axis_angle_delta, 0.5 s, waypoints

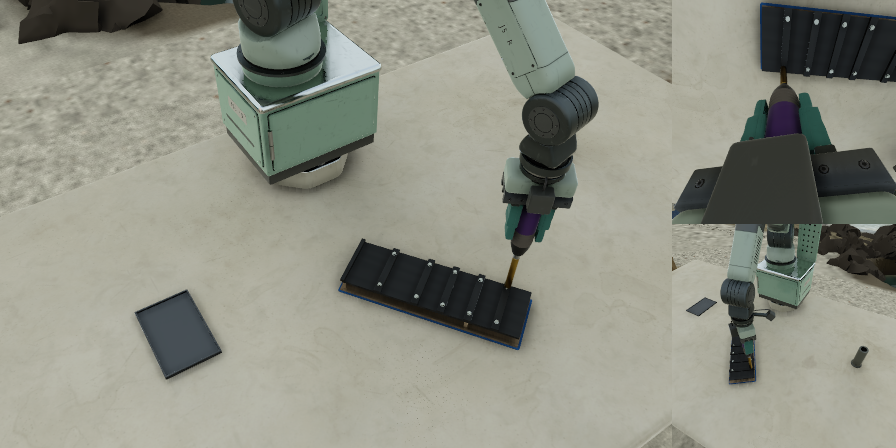R 515 106 174, 0 0 -100, -64 -77 0, 33. Camera 944 -500 898, -59 36 -72, 53 85 -1

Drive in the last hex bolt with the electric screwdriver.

position: 0.0 -0.1 -0.7; rotation: 0.94 0.33 0.04 0.3; gripper: 0.0
